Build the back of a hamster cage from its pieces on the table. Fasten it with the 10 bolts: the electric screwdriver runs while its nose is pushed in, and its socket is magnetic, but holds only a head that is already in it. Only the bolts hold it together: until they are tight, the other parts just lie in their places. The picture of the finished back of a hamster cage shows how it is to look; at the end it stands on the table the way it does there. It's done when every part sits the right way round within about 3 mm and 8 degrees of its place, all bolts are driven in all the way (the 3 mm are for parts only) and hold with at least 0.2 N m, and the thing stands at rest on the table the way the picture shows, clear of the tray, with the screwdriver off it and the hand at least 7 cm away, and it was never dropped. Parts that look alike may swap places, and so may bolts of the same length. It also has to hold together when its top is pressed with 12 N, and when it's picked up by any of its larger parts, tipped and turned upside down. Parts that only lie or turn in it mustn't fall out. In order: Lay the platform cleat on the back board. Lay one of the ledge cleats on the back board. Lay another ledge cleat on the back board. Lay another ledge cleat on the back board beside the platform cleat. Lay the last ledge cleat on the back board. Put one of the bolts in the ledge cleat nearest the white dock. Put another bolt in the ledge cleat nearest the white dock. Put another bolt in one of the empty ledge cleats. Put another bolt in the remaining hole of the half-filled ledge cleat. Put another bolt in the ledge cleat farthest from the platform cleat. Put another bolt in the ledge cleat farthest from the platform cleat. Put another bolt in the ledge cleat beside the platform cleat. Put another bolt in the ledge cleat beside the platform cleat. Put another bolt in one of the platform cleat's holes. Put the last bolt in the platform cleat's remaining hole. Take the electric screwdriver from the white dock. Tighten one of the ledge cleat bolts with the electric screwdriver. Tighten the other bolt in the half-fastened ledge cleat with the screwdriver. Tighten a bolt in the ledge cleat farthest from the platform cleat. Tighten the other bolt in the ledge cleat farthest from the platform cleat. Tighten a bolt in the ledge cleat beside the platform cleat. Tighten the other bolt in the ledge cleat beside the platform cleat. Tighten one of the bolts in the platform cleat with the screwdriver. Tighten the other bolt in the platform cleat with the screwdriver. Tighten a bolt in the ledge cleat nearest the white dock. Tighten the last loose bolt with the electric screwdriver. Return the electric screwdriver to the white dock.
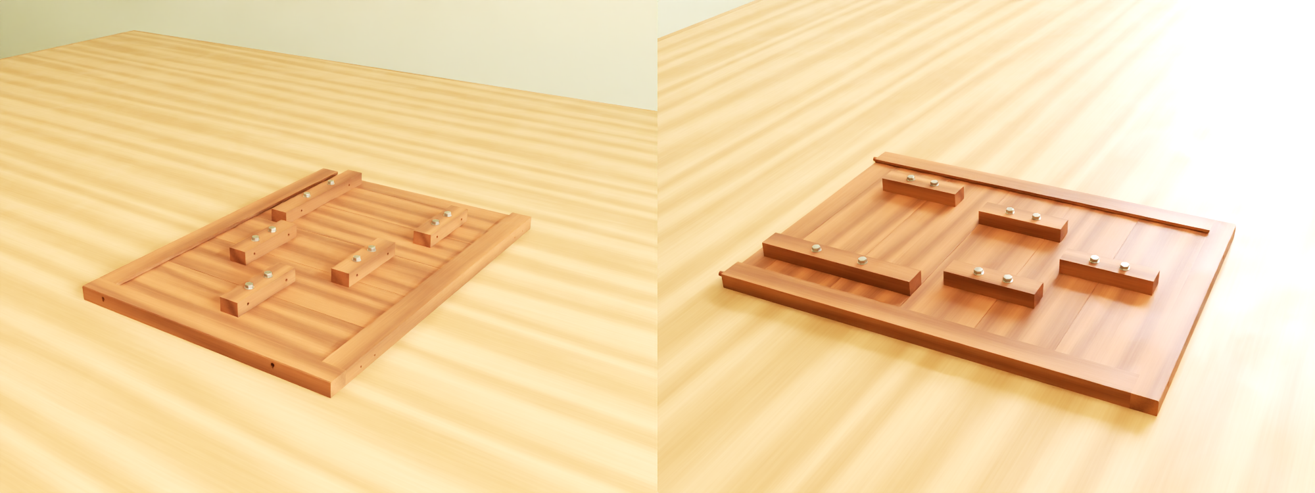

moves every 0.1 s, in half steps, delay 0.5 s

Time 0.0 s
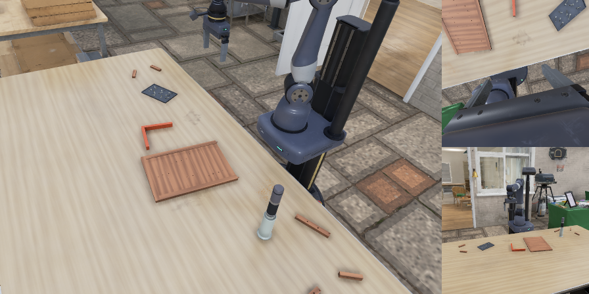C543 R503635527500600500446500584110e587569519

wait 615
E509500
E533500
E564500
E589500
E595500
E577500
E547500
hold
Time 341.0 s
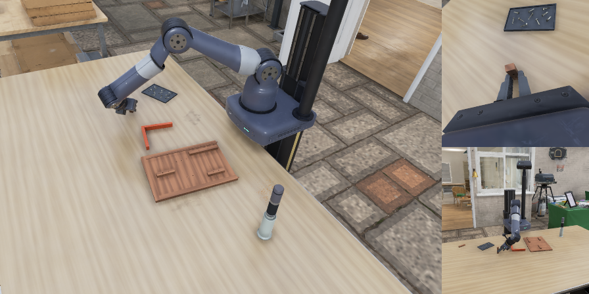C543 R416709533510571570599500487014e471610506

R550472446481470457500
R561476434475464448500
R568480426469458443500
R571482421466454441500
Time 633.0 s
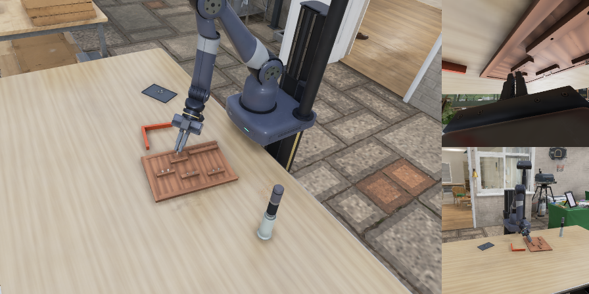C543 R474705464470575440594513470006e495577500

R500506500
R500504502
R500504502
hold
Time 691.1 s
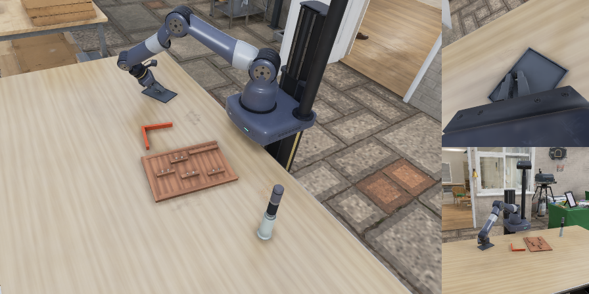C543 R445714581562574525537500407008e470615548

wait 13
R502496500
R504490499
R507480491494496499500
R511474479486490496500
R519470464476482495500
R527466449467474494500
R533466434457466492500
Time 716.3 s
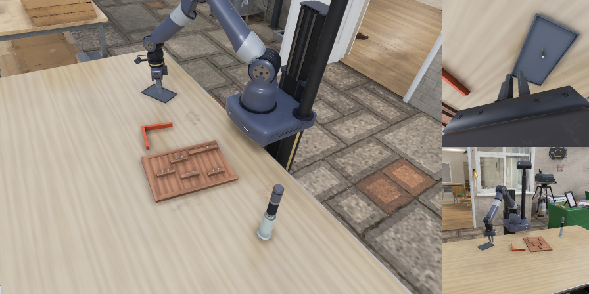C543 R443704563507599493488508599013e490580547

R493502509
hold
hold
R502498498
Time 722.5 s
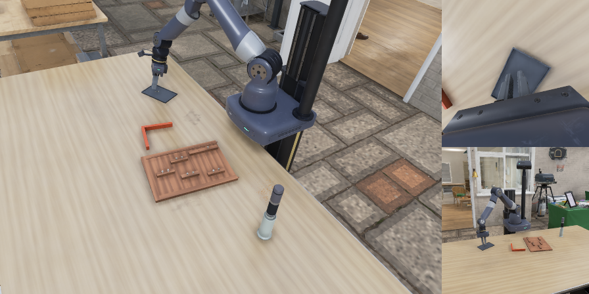C543 R434709575478596481478514596013e492585561

R508504503510506513500
R508504501508504513500
R508504501508502513500
R506506503504502517500
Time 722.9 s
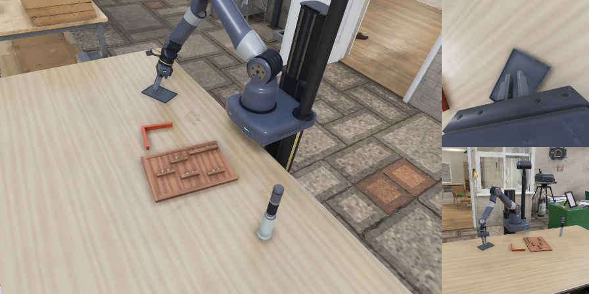C543 R436710576461589479477513597013e495585564

R504508501499502522500
R504508501499500522500
R502508500500500518500
R500508500498500512500
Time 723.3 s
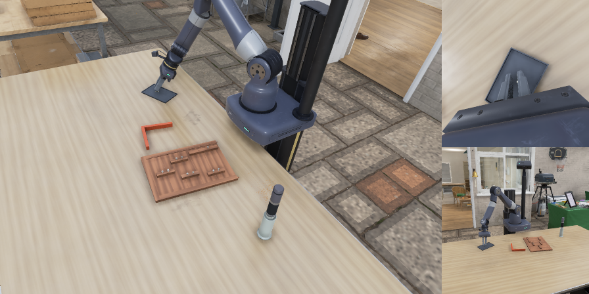C543 R437711577450585486480504598013e496584564

R500504500
R500502500
hold
R500500500502500500487
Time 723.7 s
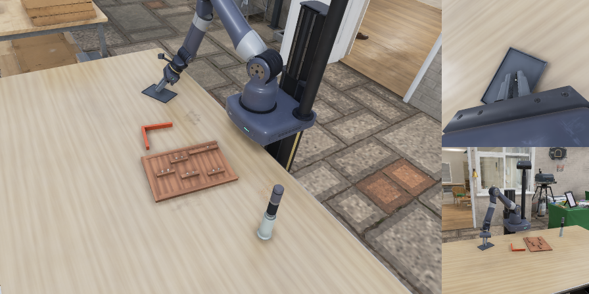C543 R438712577438578488481500598013e496587568

hold
hold
hold
hold
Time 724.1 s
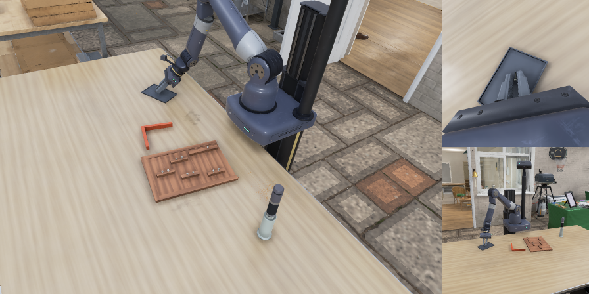C543 R438714577434574487481500598013e495589570

hold
hold
hold
hold
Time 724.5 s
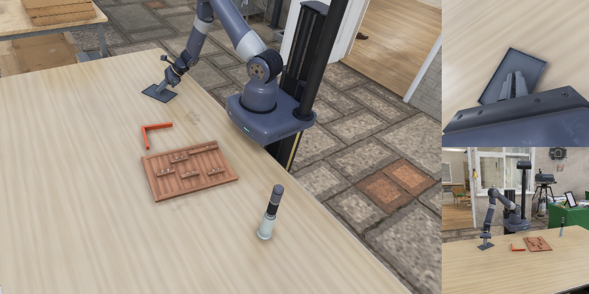C543 R438714577434574488481499598006e495589570

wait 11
R502498498
R502492498
R505484495496502499500
R508478487492506499500
R516472472484512496500
R524466455475518493500
R534464438465524489500
R543466423457530486500
R548466412454534484500
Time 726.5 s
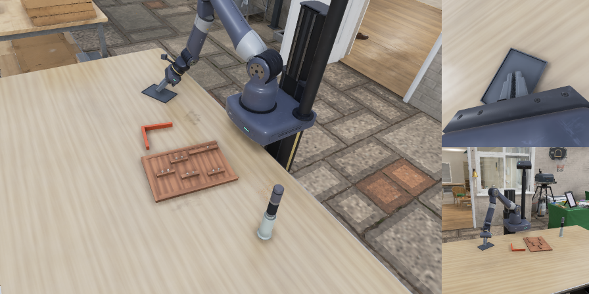C543 R439712577435574487482501598006e496587569

R551466408452536481500
R553466406452536480500
R553468404453534478500
R553470404453532476500
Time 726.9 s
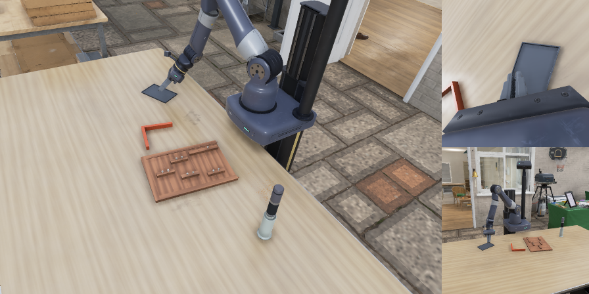C543 R445705566437575481498523597006e500580564

R553476404455530474500
R555486404456528470500
R557496405456528466500
R557504407459526462500
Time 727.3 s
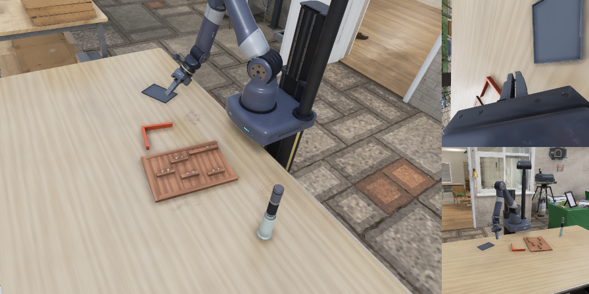C543 R456697546441576472529552580006e505571555

R557512407463522459500
R557516407466520455500
R557516407468518453500
R557516409472516454500
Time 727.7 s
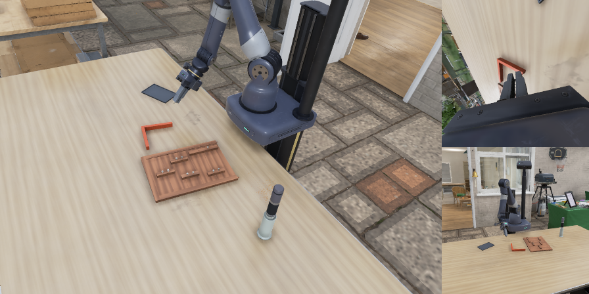C543 R467693525449576459557565550006e509565545

R556518411476512452500
R551518420481510457500
R543522433487508464500
R533524450491504475500
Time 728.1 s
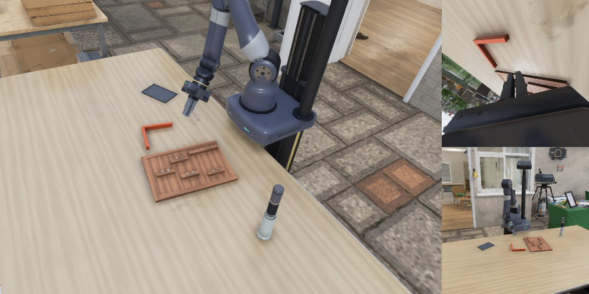C543 R480696505465576446582553522006e505566537

R521524466494502483500
R513520481497502490500
R505516495
R500508500
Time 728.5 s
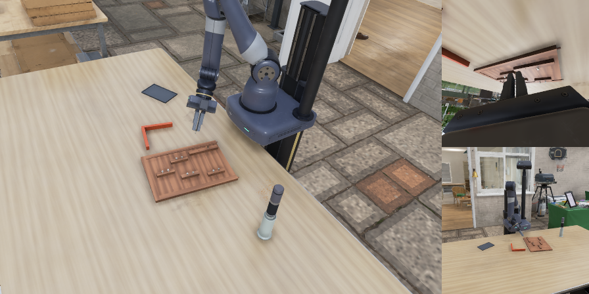C543 R491700487485575436597525507006e498570525

R500504502
hold
hold
hold
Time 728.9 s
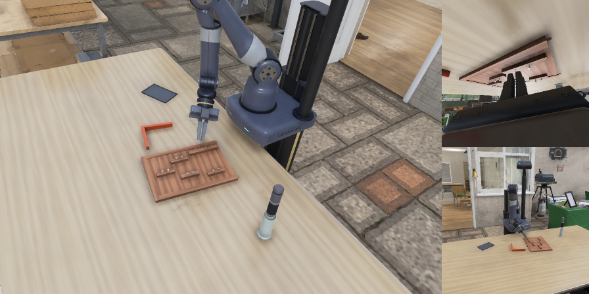C543 R495705480493575434599514504006e490577518

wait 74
R501498496
R499500492
R498502484
R499504476
R499504476
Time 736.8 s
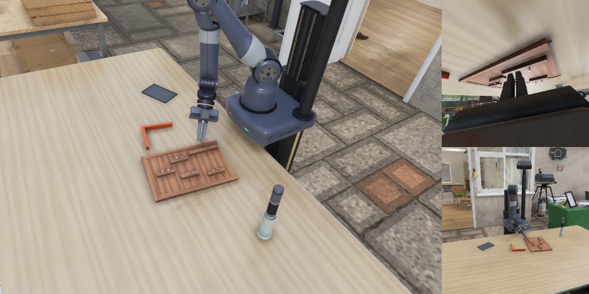C543 R495705480492575434599514504006e490578518

R498506482
R499508492
R498508498
R500506500
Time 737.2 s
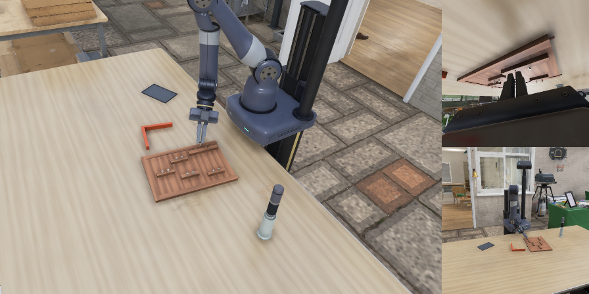C543 R495706477492575434599514504006e490578514

R500506500
R500504500
hold
R500504500
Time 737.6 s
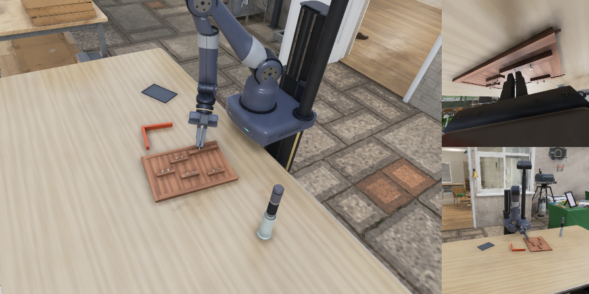C543 R495707474492575434599514504006e489580511

hold
hold
hold
hold
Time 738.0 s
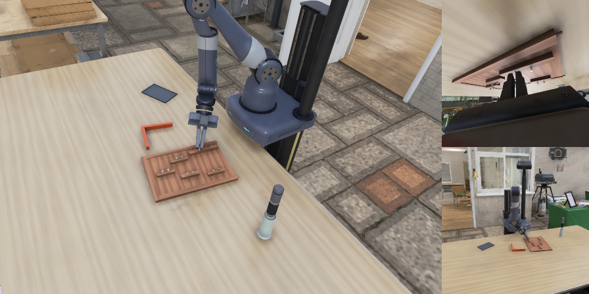C543 R495708474492574433599514504006e488581510

hold
hold
hold
hold
hold
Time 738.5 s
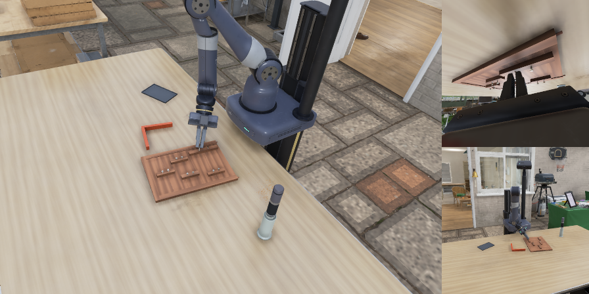C543 R495708474492574433599514504006e488581511

hold
hold
hold
hold
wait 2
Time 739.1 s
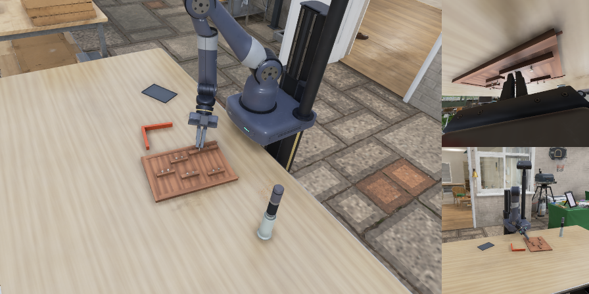C543 R495708474492574433599514504006e488581511

hold
hold
hold
hold
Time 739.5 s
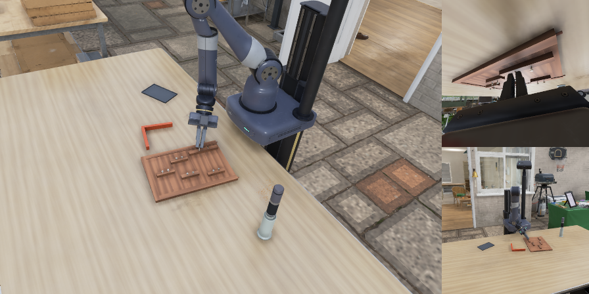C543 R495708474492574433599514504006e488581511

hold
hold
hold
hold
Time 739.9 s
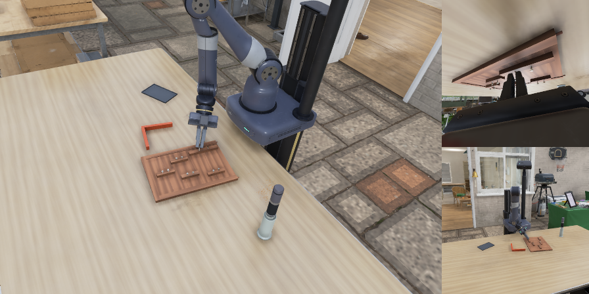C543 R495708474492574433599514504006e488581511

hold
hold
hold
hold
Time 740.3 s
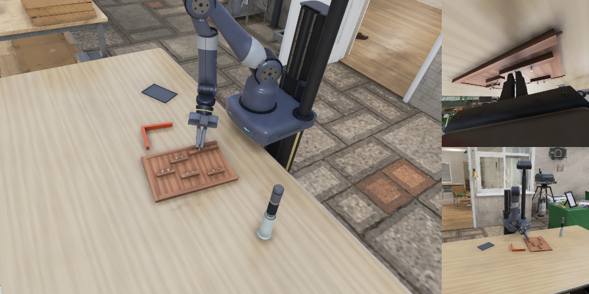C543 R495708474492574433599514504006e488581511

hold
hold
hold
hold
hold
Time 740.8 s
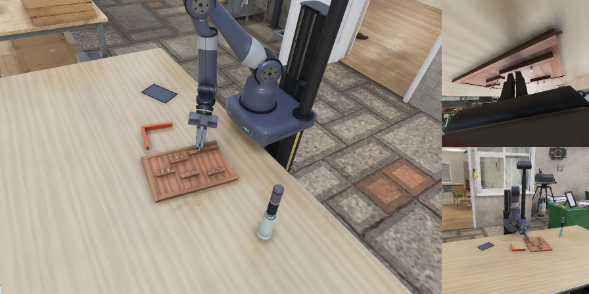C543 R495708474492574433599514504006e488581510

hold
hold
hold
hold
hold
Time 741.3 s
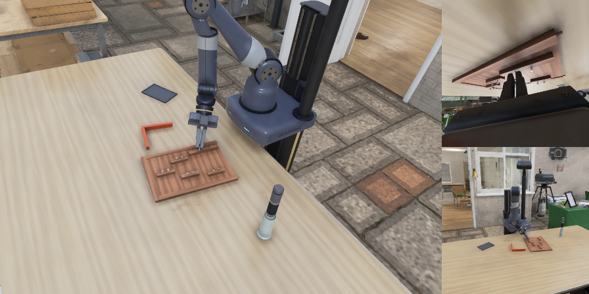C543 R495708474492574433599514504006e488581510

hold
hold
hold
hold
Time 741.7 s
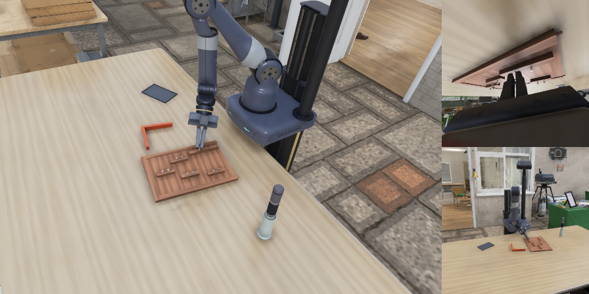C543 R495708474492574433599514504006e488581510

hold
R500502500
R500500500
hold
R500498502
R500500502
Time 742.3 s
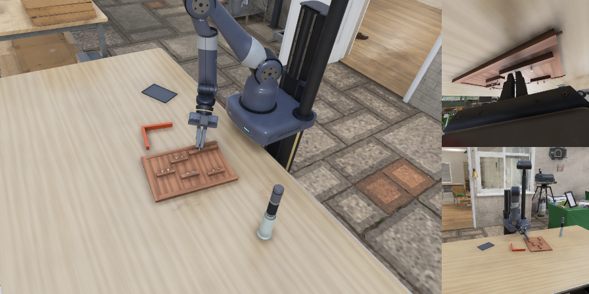C543 R495708474492574433599514504006e488581510

hold
R500502500
R500502500
hold
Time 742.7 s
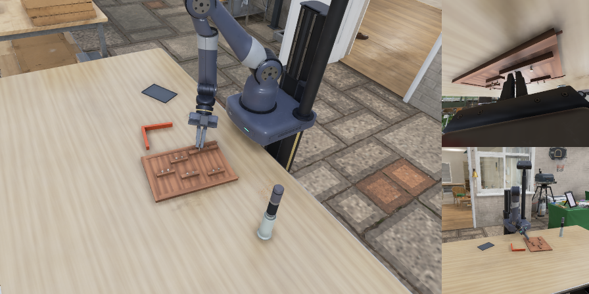C543 R495708474492575434599514504006e488581510

hold
hold
hold
hold
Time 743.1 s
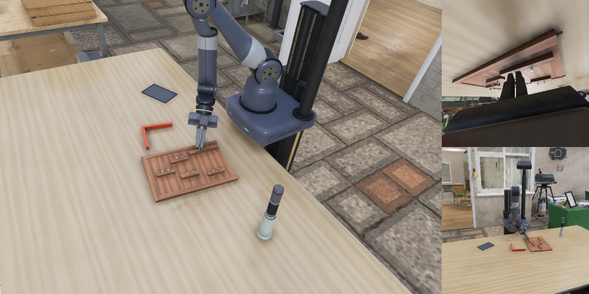C543 R495708474492575434599514504006e488581510

hold
hold
hold
hold
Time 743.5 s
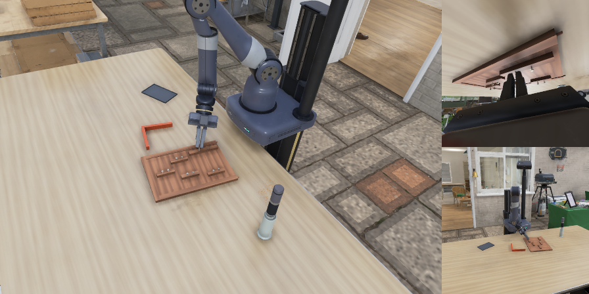C543 R495708474492574434599514504006e488581511

hold
hold
hold
hold
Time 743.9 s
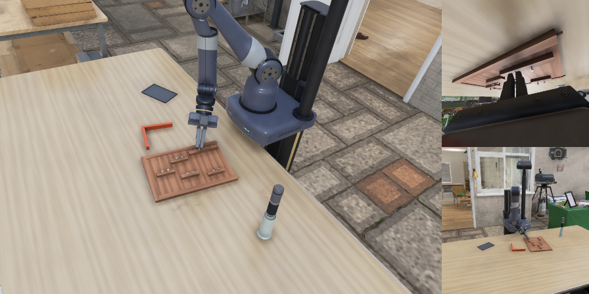C543 R495708474492574434599514504006e488581511

hold
hold
hold
hold
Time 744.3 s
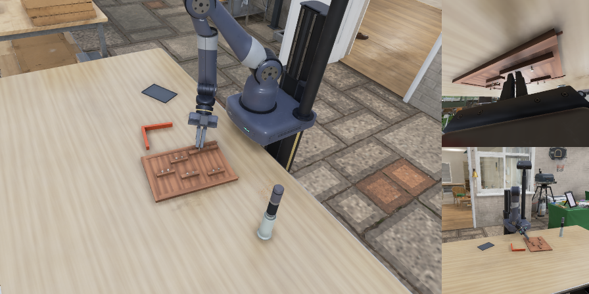C543 R495708474492574434599514504006e488581511

hold
hold
hold
hold
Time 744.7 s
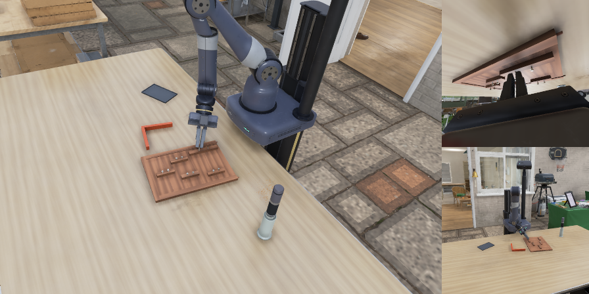C543 R495708474492574434599514504006e488581511

hold
hold
hold
hold
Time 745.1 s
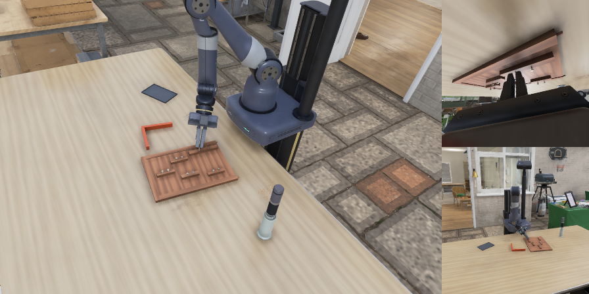C543 R495708474492574434599514504006e488581511

hold
hold
hold
hold
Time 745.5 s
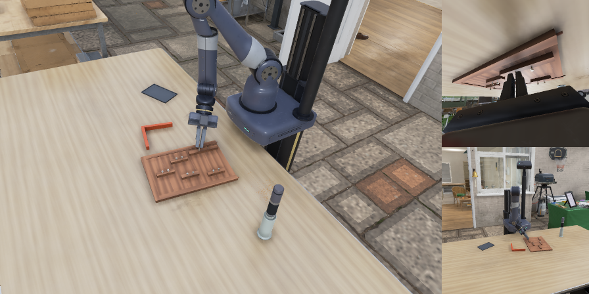C543 R495708474492574434599514504006e488581511

hold
hold
hold
hold
hold
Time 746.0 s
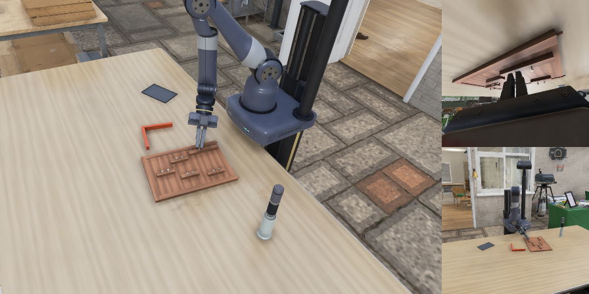C543 R495708474492574434599514504006e488581511

hold
hold
hold
hold
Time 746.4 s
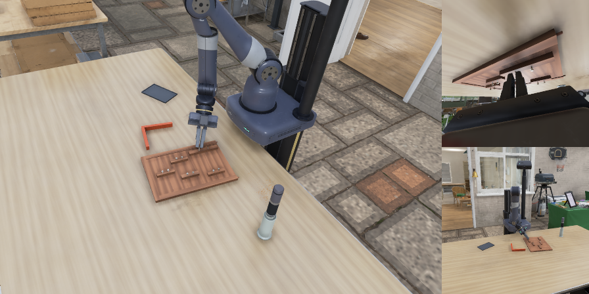C543 R495708474492574434599514504006e488581511

hold
hold
hold
hold
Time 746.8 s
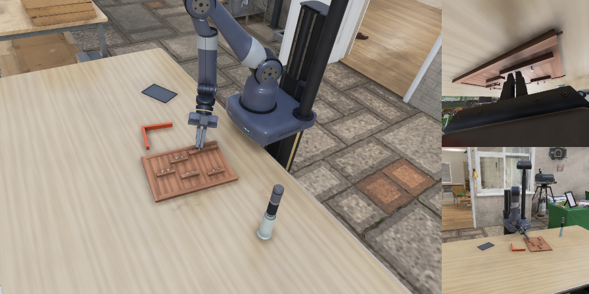C543 R495708474492574434599514504006e488581511

R500500500
R502498500
hold
hold
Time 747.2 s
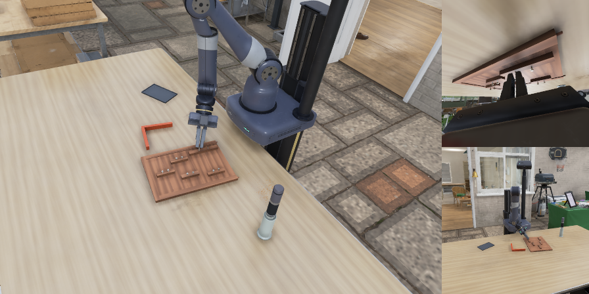C543 R494708474492574434599514504006e488581511

R502502502
hold
R500504500
R500504500
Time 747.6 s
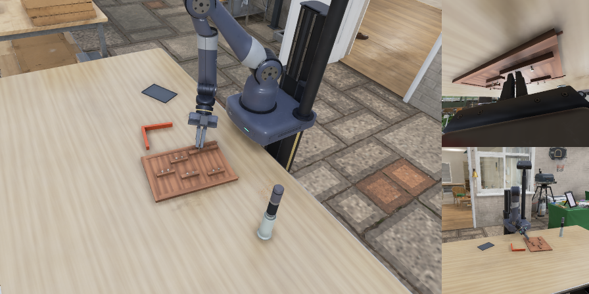C543 R495708474492575434599514504006e488581510

hold
hold
hold
hold
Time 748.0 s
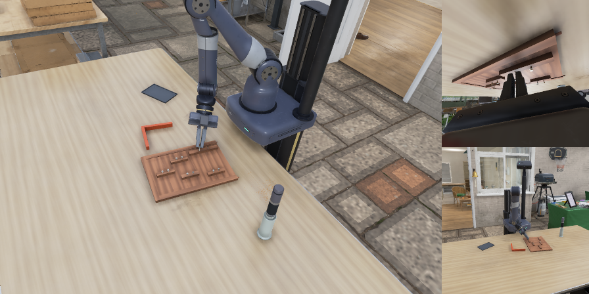C543 R495708474492574434599514504006e488581511

hold
hold
hold
hold
